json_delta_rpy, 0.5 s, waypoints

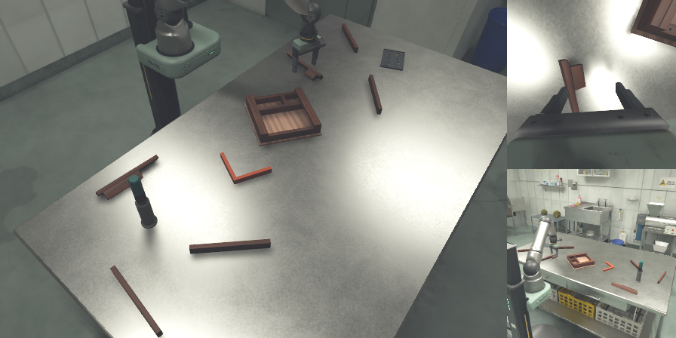R 557 238 61, 0 0 -100, -29 -96 0, 90. Base. Camera 1244 -930 933, -42 51 -75, 77 64 0

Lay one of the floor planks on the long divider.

{"arm": {"position": {"x": -33.5, "y": 57.2, "z": 20.6}, "rotation": {"roll": -14.4, "pitch": 4.5, "yaw": -0.6}, "grip": 0.50}}
